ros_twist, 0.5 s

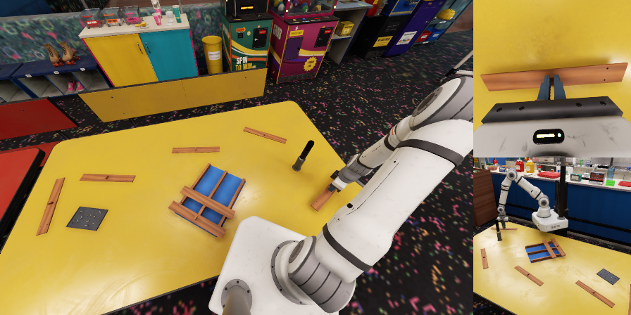R 481 -143 41, 1 0 -100, -90 44 -1, 7. Base. Head 22 55. Camera -10 178 785, 53 22 -82, 38 -92 0

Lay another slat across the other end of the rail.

twist: {linear: {x: -0.025, y: 0.115, z: 0.088}, angular: {x: -0.01, y: 0.01, z: -0.25}}
gripper: {position: 0.000}
cmd_vel: {linear: {x: 0.000, y: 0.000}, angular: {z: 0.000}}
head: {pan: 0.00, tilt: 0.00}
